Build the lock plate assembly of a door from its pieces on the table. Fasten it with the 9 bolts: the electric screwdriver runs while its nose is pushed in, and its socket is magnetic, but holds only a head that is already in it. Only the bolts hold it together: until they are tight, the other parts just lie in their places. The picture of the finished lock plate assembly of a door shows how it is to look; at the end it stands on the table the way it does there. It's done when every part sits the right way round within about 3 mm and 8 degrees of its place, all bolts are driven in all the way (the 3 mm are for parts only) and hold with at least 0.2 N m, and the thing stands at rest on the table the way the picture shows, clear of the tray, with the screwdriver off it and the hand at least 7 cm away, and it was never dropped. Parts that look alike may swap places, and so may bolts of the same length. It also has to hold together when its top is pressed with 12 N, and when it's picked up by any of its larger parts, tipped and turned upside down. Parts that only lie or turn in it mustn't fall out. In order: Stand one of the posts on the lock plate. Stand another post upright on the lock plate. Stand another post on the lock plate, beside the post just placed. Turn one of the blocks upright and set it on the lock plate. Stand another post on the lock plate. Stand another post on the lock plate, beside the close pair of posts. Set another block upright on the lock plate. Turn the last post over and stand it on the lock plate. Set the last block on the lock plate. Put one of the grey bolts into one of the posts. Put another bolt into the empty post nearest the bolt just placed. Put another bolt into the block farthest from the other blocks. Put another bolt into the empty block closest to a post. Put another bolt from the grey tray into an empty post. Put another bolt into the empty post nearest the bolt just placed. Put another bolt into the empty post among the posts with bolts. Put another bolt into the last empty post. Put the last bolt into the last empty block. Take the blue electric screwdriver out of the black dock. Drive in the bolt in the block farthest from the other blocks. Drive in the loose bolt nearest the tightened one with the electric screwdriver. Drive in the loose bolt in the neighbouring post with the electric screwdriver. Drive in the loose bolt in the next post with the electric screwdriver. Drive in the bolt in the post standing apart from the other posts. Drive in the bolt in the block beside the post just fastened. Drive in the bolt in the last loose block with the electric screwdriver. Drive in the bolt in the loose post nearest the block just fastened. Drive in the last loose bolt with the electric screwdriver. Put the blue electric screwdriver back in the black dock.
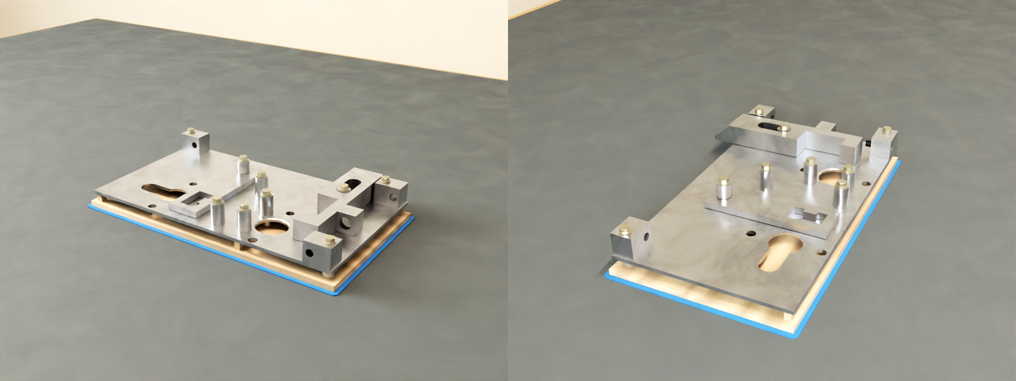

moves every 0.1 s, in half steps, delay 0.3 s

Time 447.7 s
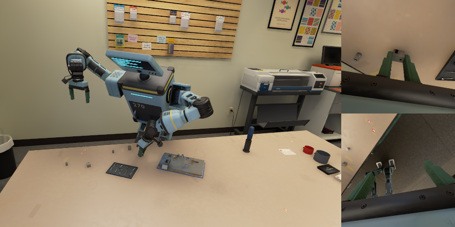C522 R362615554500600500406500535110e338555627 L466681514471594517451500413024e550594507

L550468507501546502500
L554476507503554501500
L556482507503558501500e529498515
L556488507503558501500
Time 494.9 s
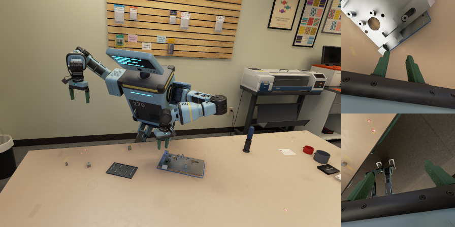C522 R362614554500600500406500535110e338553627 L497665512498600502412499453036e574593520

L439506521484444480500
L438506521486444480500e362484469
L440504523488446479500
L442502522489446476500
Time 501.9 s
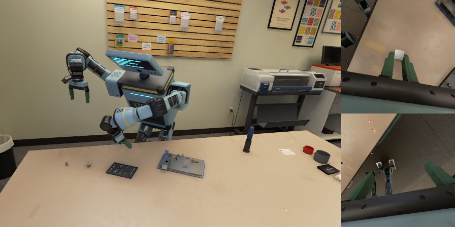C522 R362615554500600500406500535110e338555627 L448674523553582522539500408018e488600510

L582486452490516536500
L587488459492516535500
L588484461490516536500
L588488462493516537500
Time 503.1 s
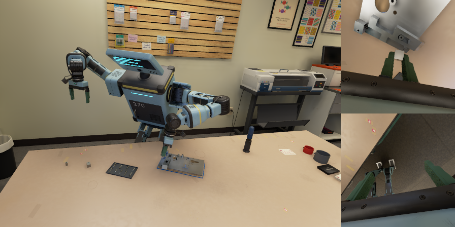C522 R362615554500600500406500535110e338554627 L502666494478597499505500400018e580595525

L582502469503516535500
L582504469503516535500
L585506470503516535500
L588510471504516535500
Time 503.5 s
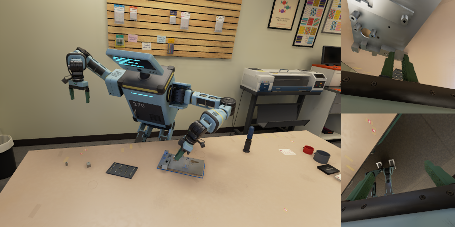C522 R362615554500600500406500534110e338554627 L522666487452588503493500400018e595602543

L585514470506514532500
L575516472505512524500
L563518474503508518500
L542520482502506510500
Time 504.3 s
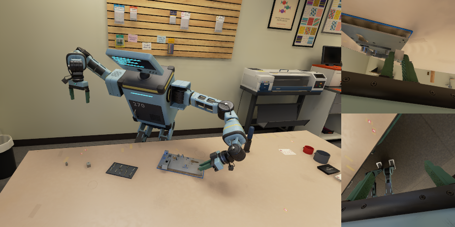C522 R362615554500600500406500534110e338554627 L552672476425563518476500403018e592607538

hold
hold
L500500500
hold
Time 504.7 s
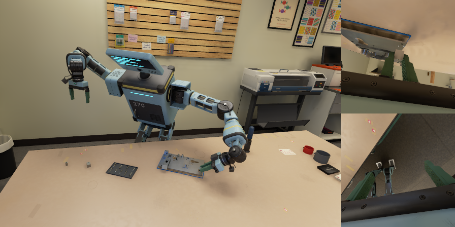C522 R362615554500600500406500534110e338553627 L553673476425563518476500403018e591607536

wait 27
L499502498
L500506496
L499508498
L500508500
L500506500
L500504500
L500504500
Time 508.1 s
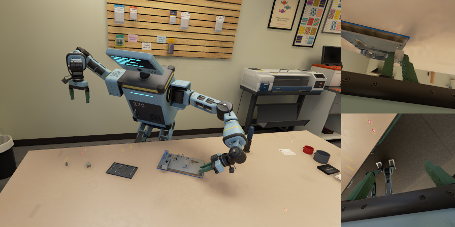C522 R362615554500600500406500534110e338554627 L553674476425563519476500403018e590607535

hold
hold
hold
hold
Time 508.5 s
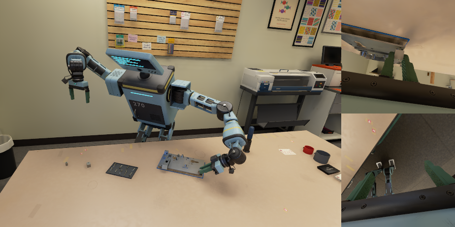C522 R362615554500600500406500534110e338554627 L553675476425563518476500403018e590608535

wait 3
L500502500
hold
L502504499
L502504499
hold
L500502500
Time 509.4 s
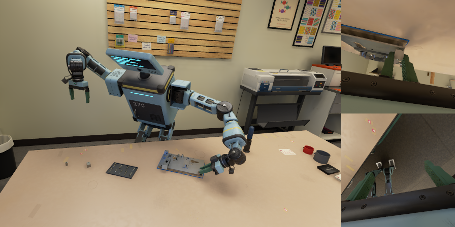C522 R362615554500600500406500534110e338554627 L553676476425563518476500403018e590608535

L500504500
hold
hold
hold
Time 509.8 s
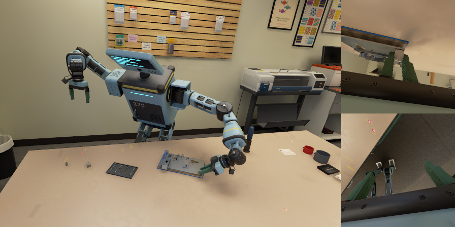C522 R362615554500600500406500534110e338554627 L553677475425563518476500403018e589608534

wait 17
L501502502500500500515
L501502502500500500505
L500500500
L499494498
L499488498
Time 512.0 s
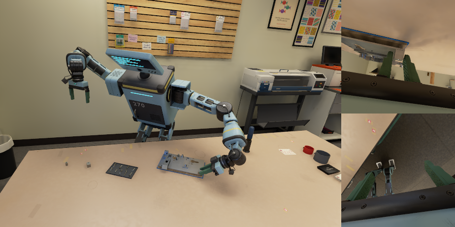C522 R362615554500600500406500534110e338554627 L553677476425563518476500403031e589608534

L499480498
L499470498
L500470500
L501478502
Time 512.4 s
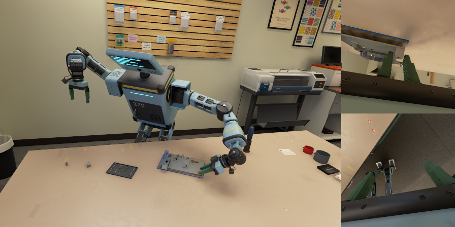C522 R362615554500600500406500534110e338554627 L553675475425563518476500403023e590608535

L500488500
L500496500
hold
hold
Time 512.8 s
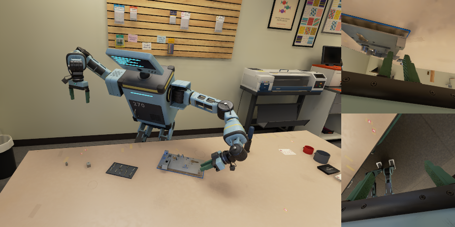C522 R362615554500600500406500534110e338553627 L553670475425563518476500403023e591606537

hold
B500499501
B502496502
B504492505
B507487509
B509482512
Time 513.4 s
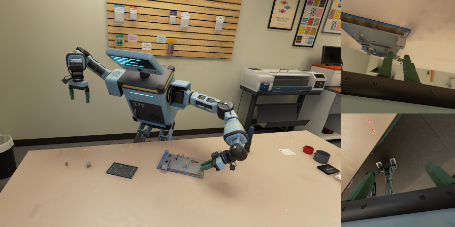C522 R362614554500600500406500534110e338554627 L553670476425563518476500403023e591606537

B511478514
B513474516
B515471519
B517468521
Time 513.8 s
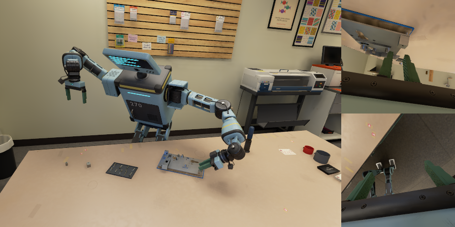C522 R357614550500600500405500532110e332553623 L551670477424563516479500402023e587606539

B518466522
B519465523
B519464524
B519463525
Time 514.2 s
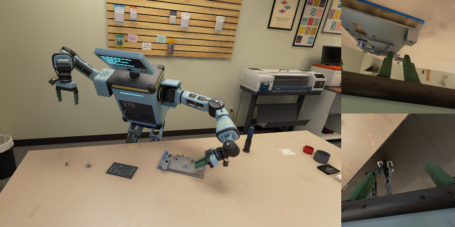C522 R347614542500600500403500526110e319553614 L545670480423563512485500401023e578606544

B519463524
B519464524
B519465523
B517467522
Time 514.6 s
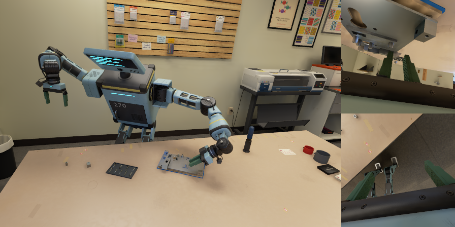C522 R336615530500600500402500519110e303553600 L537670483423563506492500400023e566606549

B516469520
B514473518
B512476515
B510480513
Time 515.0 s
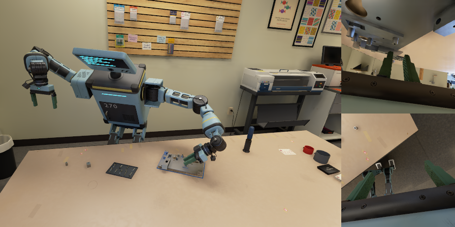C522 R326615519500600500401500512110e288553586 L530670485422563501499500400023e554606553

B508484510
B506489508
B504493505
hold
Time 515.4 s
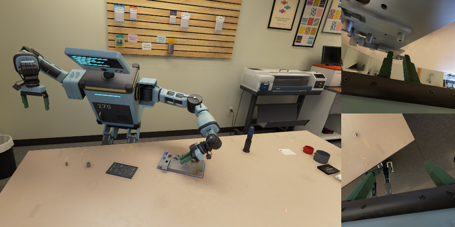C522 R320615511500600500400500508110e278553576 L525670487422563497503500400023e546606556

hold
hold
hold
hold
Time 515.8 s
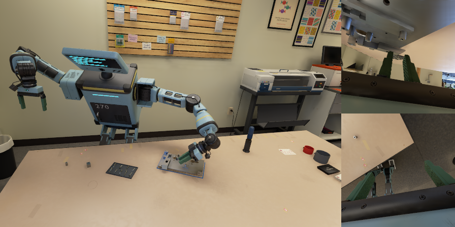C522 R318615509500600500400500507110e275554572 L524670487423563496505500400023e543606557

hold
hold
hold
hold
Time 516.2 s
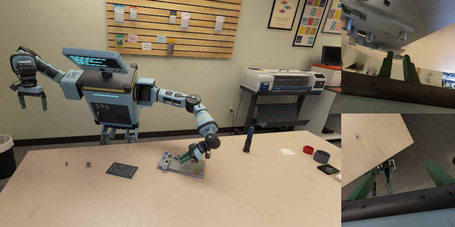C522 R319615509500600500400500507110e275553572 L524670487422563496505500400023e543606557

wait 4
L498498501500500500507
L494492500
L484484502
L462480501500502500500
L441480501
L420484498500504500500
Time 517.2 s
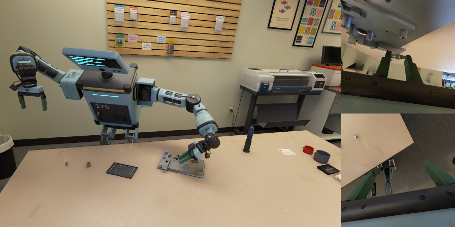C522 R319615509500600500400500507110e275554572 L523669487423563496505500400030e543606557

L409486496500506500500
L402488494500506500500
L402490494500506500500
L402494494500506500500
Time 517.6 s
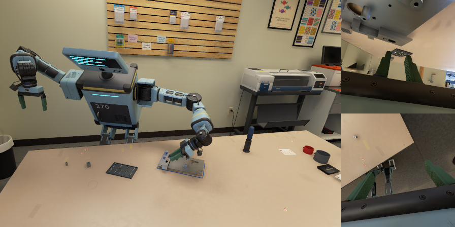C522 R319615509500600500400500507110e275554572 L509665487423563498502500400030e545605561

L404496494500506500500e489492470
L400498495501506502500
L396500496501506502500
L397504500500506500500e482496458
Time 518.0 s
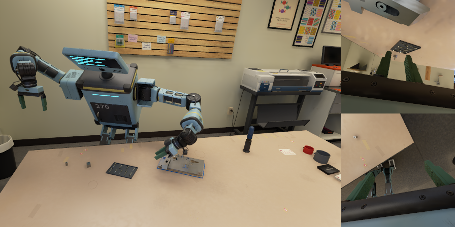C522 R319615509500600500400500507110e275553572 L488663486423564502498500400030e544605558

L400500501498506501500
L401498499498506501500
L401500497500506500500
L400502495500506500500e462492439
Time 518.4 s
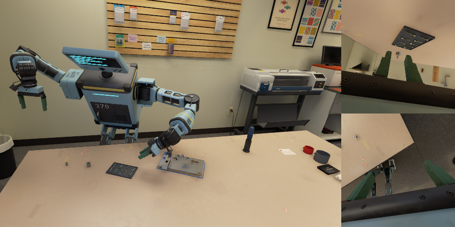C522 R319615509500600500400500507110e275553572 L465663485423563506493500400030e540603549

L400502495500506500500
L400498495500506500500
L402498494500506500500
L402506496500504500500
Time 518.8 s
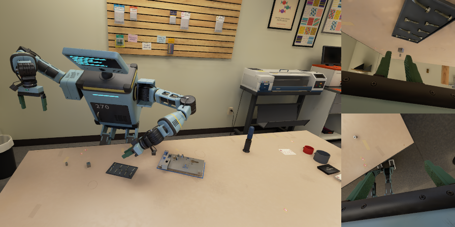C522 R319615509500600500400500507110e275554572 L444664484423563509488500401030e533603537

L403512498500504500500e438500442
L401512497498506501500
L400510495498506501500
L402508496500506500500
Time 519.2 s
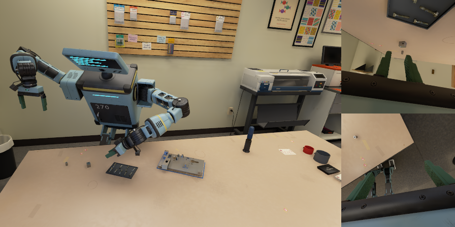C522 R319615509500600500400500507110e275554572 L422664484424563513484500401030e522603524

L403508498500506500500e420502457
L400508495500504500500
L398514496500504500500
L401524497500504500500
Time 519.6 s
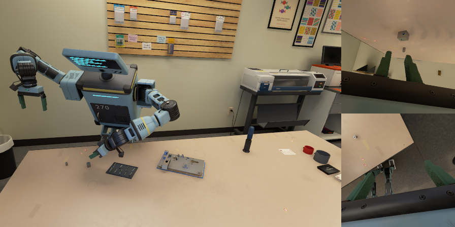C522 R319615509500600500400500507110e275554572 L401667483424563516479500402030e506604512

L407524497498504501500
L422526497
L442526498e441518492
L468524499500500500500
